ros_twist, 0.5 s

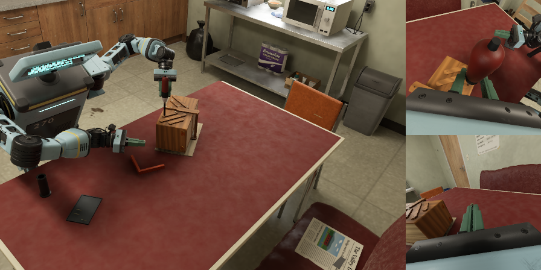R 511 192 208, 68 73 -10, 73 -68 0, 2. L 373 450 302, 54 -49 -69, -68 -73 0, 33. Base. Camera 1482 -586 1174, -51 63 -59, 73 68 8

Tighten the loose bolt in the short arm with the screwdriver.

right_twist: {linear: {x: 0.000, y: 0.000, z: 0.000}, angular: {x: 0.00, y: 0.00, z: 0.00}}
right_gripper: {position: 0.000}
left_twist: {linear: {x: 0.002, y: -0.001, z: 0.000}, angular: {x: 0.00, y: 0.00, z: 0.00}}
left_gripper: {position: 0.023}
cmd_vel: {linear: {x: 0.000, y: 0.000}, angular: {z: 0.000}}
